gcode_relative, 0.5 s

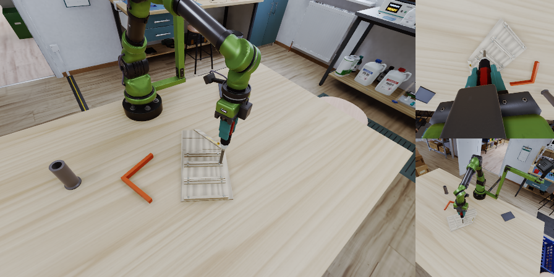R 445 95 192, 1 0 -100, 34 -94 0, 28. Camera 703 -203 584, -50 44 -74, 59 80 8

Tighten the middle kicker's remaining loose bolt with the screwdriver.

G91 G1 X-2.5 Y-0.6 Z-7.3 A0.0 B0.0 C0.0 S0.0
